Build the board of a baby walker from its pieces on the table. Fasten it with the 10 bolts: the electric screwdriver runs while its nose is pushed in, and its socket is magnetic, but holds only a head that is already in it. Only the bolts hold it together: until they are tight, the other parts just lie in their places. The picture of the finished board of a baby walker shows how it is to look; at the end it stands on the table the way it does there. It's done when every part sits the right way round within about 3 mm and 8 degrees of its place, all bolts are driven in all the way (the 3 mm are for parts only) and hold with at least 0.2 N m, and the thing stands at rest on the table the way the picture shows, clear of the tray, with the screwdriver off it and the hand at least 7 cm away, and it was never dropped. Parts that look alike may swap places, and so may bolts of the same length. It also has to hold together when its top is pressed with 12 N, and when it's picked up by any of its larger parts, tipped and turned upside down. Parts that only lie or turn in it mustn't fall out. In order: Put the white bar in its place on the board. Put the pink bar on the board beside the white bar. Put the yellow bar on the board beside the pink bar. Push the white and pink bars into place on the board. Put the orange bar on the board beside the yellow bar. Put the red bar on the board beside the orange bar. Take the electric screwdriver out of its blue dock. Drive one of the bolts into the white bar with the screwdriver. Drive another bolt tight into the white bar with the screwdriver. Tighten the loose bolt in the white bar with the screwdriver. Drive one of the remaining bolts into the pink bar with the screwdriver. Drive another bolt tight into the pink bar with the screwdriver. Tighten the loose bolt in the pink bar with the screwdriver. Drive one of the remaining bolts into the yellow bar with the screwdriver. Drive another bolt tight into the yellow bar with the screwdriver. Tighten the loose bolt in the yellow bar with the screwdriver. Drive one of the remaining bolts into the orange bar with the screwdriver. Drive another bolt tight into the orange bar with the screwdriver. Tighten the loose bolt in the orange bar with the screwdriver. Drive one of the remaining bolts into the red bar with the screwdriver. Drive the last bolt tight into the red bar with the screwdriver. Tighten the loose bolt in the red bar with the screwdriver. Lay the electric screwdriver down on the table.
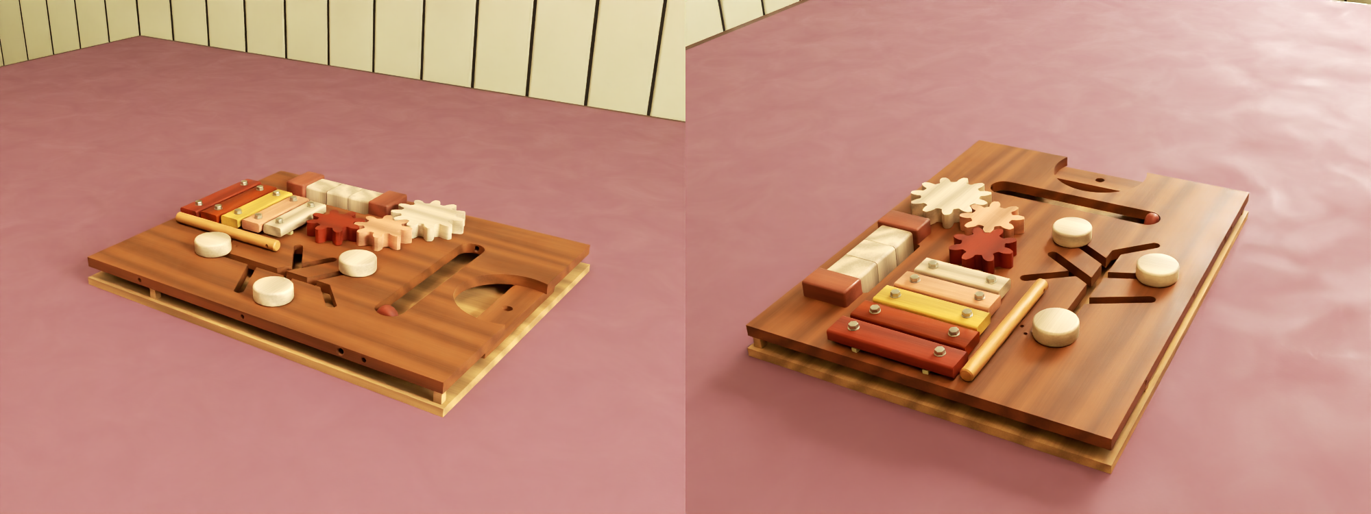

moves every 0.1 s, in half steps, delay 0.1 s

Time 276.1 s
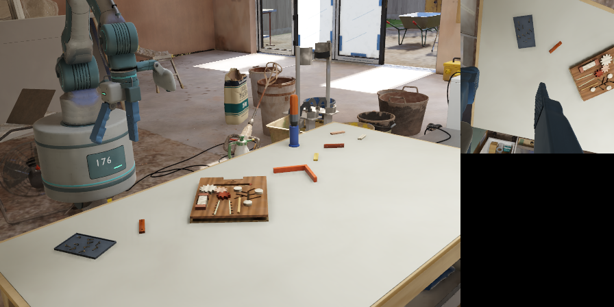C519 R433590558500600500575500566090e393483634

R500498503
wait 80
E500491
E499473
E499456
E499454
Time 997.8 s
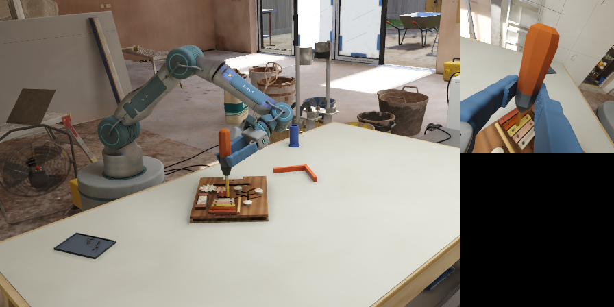C519 R488625609423533445442500581033e460559678

R503504500500498500500
R497504500
R497504500
R496502499
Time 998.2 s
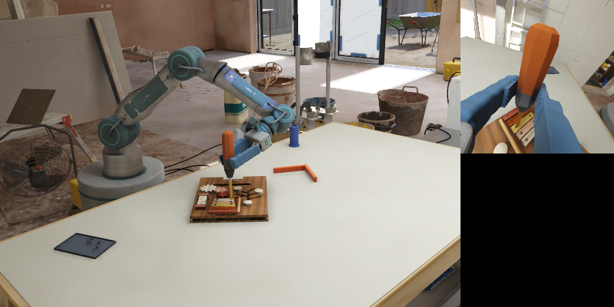C519 R488627609424533445441499581033e461560678

R497502500
R497500500
R497500500
hold
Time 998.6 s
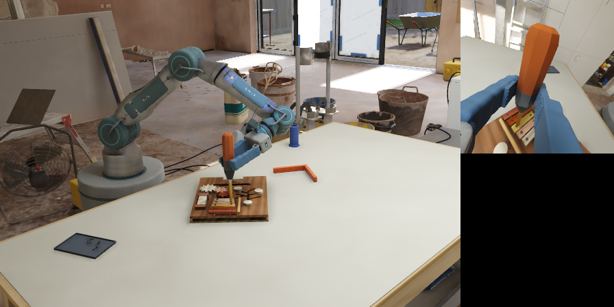C519 R488628609424533445441499581033e461560678

R497498500
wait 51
R497498500
R497500500
R497500500
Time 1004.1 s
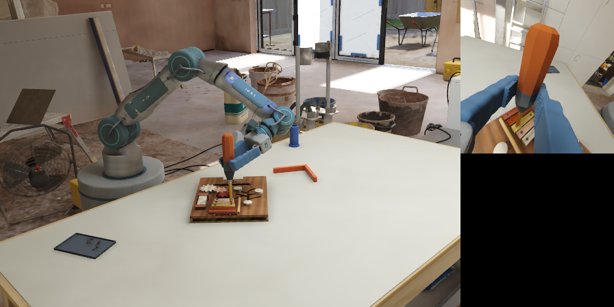C519 R488628609424533445441499581033e461561677

R498500499
R498500499
R497500500
R497500500
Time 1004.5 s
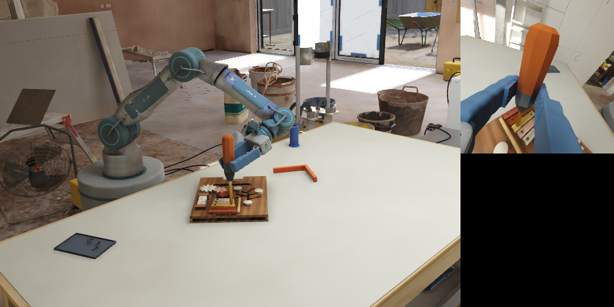C519 R488629609423533445441499581033e462561677

R497500500
hold
hold
hold
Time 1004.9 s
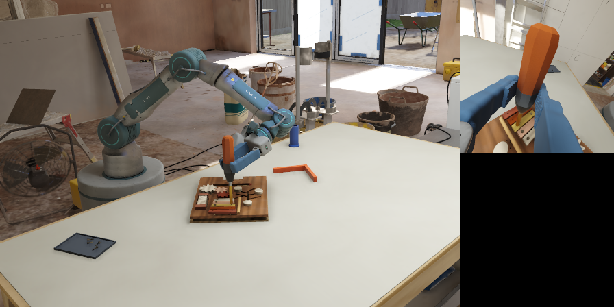C519 R488630609424533445441499581033e462561677

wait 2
R497498500
R497502500
R497504500
R499506502
hold
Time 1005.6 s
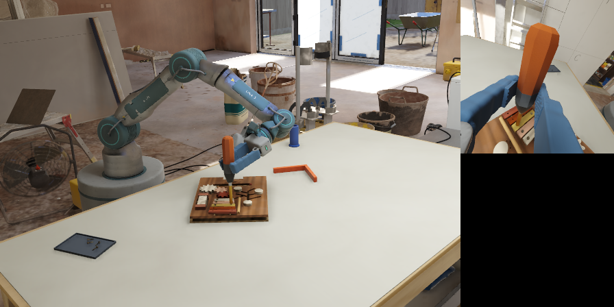C519 R488630609423533445441500581033e462562677

R497502500
hold
R496502499
hold
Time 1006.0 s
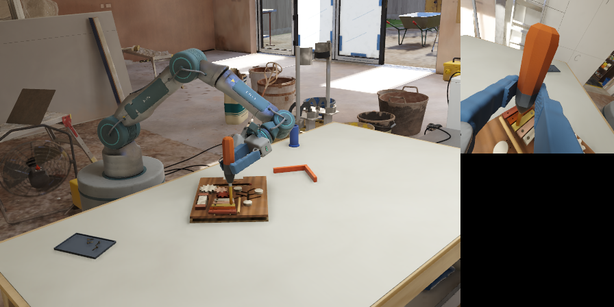C519 R488631609423533445441500581033e462562677

hold
R497502498
hold
R498502499
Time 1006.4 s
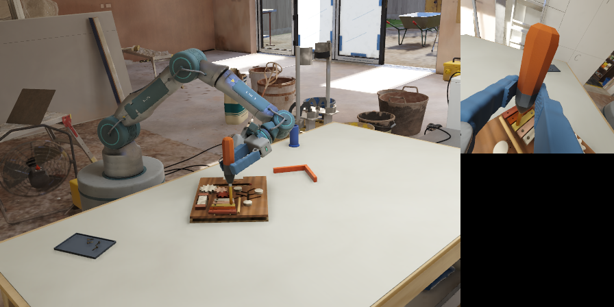C519 R488631609424533445441499581033e462562677

hold
R497504500
hold
R497502500
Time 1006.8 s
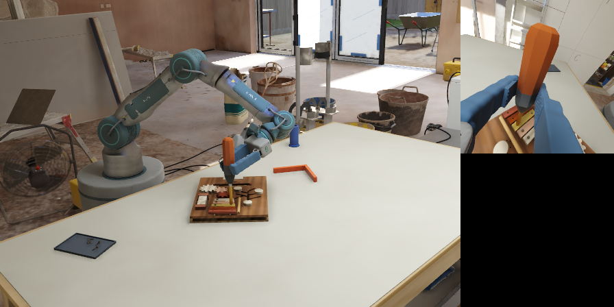C519 R488631609423533445441500581033e463562677

hold
R497502500
hold
hold
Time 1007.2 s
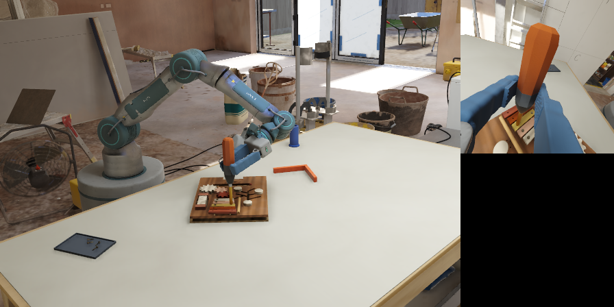C519 R488631609423533445441500581033e463562677

hold
R498504499
hold
hold
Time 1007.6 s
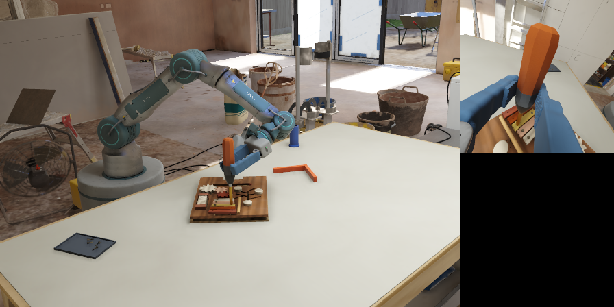C519 R489632609423533445441499581033e463563677

R496502499
hold
hold
hold
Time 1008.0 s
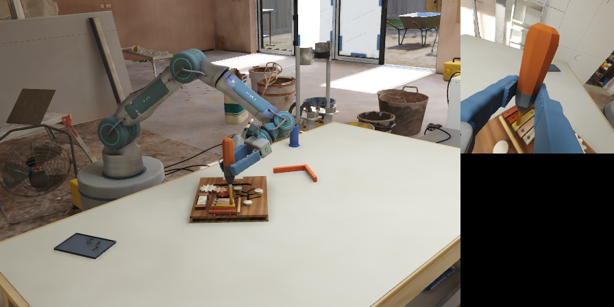C519 R488632609424533445441500581033e463562677

hold
hold
hold
R497504500
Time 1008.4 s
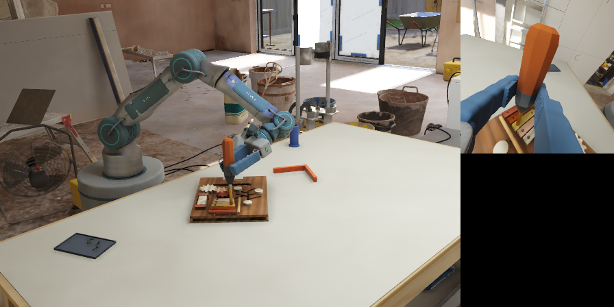C519 R488632609423533445441500581033e463562677

hold
hold
hold
hold
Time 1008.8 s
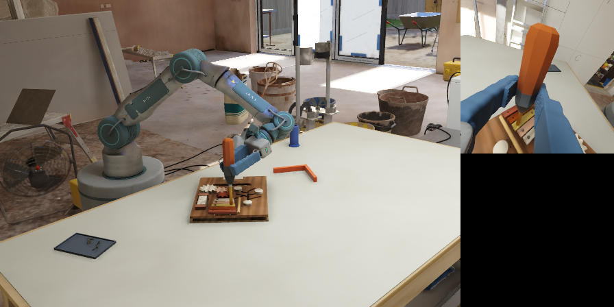C519 R488632609424533444441500581033e463562677

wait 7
R498504499
hold
hold
hold
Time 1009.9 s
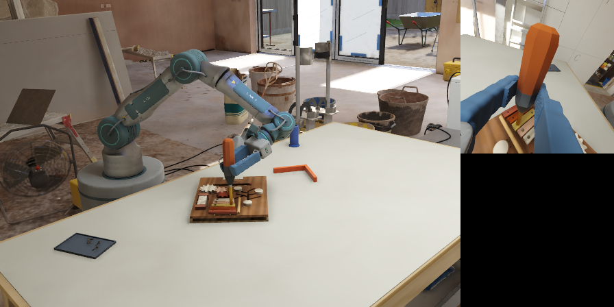C519 R489632609423533445441500581033e463563677

R496502499
hold
hold
hold
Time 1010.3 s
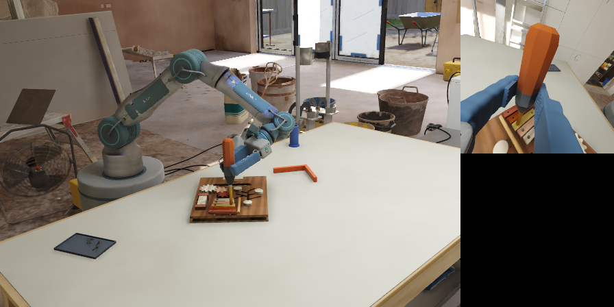C519 R488632609424533445441500581033e463562677

R498500499
R498496499
R496496499500498500500
R496496499498496499500
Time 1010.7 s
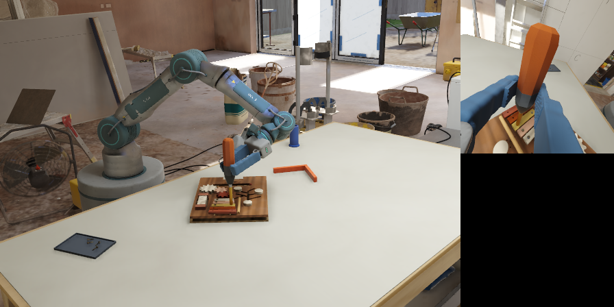C519 R489631609423533445441499581033e462562677

R496496499498496499500
R498496499500496500500
R498494499500496500500
R497494500
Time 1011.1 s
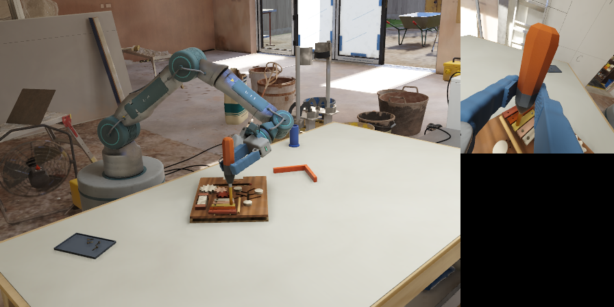C519 R488631609425533442439499579033e462561678

R496492499
R497490500
R497488500
R497488500
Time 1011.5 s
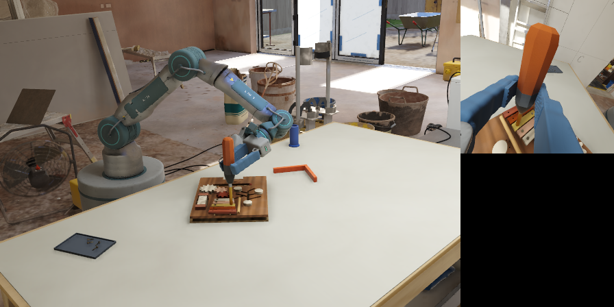C519 R488630609426533442438499579033e461560678

R497492500
hold
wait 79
R497494500
R497490500
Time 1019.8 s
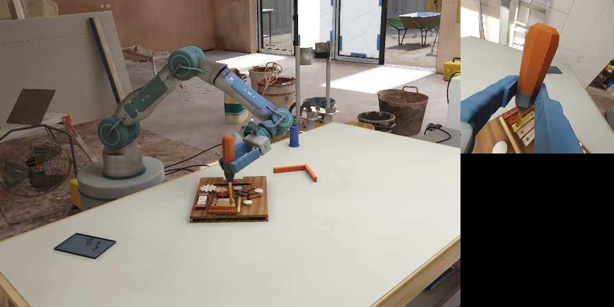C519 R488630609426533442438500579033e461560678

R497488500
R497486500
R491480498
R479472494500502500500
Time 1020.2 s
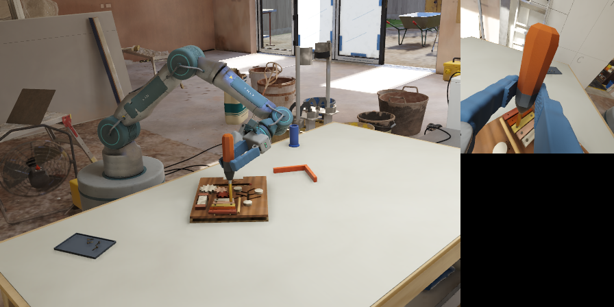C519 R488628608426533442438500579033e460559678

R455476482501508498500
R428486469500512497500
R409496458500514500500
R401496456500516500500
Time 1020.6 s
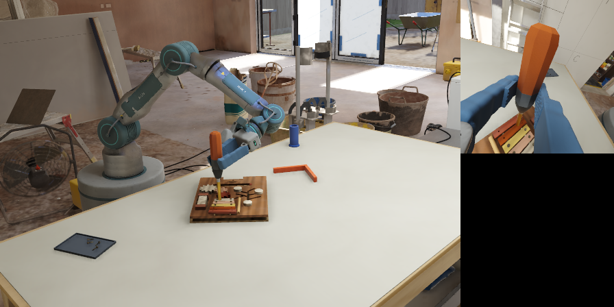C519 R474625602422533447444500583033e453554674

R399496456498518499500
R399494457499518497500
R398496457501516498500
R398496457500516500500
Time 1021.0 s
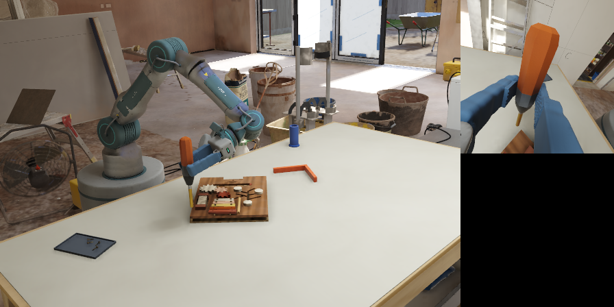C519 R453624593416534458455500589033e444550667

R399496456500516500500
R399496455498516499500
R398494458498516499500
R400496459499516497500
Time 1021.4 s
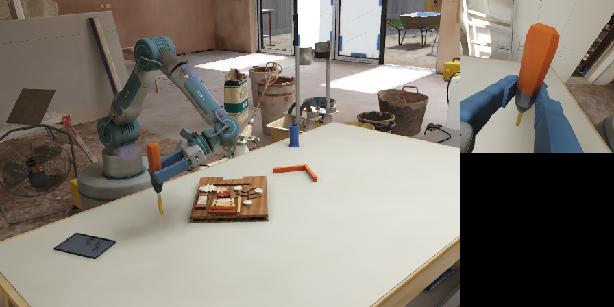C519 R431624583412535469467500594033e435548660

R402496459501516498500
R400496458500516500500
R402500457500516500500
R401504458498516500500
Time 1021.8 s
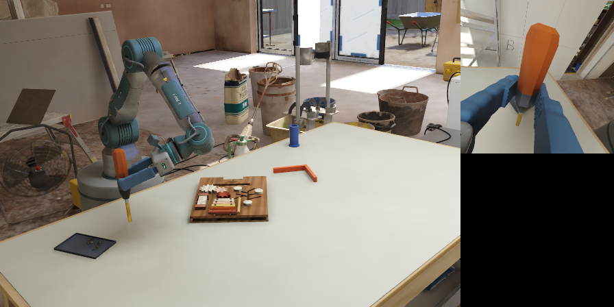C519 R413625575409536479477499597033e428548655

R406514461498516500500
R417528464500514500500
R441538473500510500500
R470542486498508500500
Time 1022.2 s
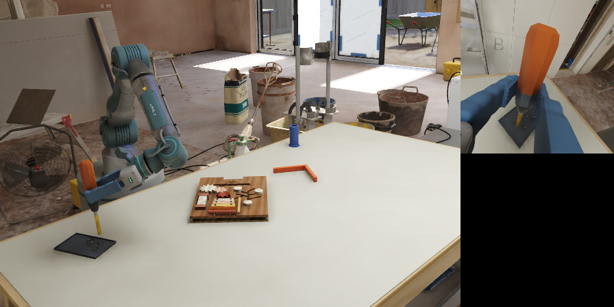C519 R394630566407536490489499599033e420551645

R490530497
R500512502
R500500504500500500500
hold
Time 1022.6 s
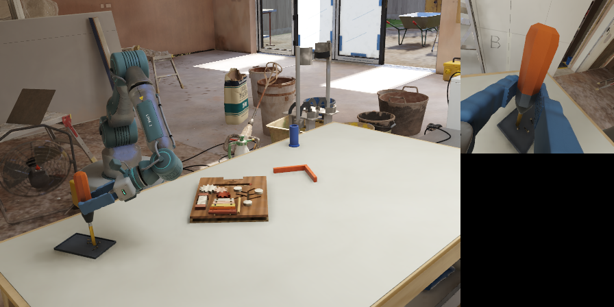C519 R391635565407536492491500600033e420555640

hold
hold
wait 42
R504496504500506500500
R505498507500514500500
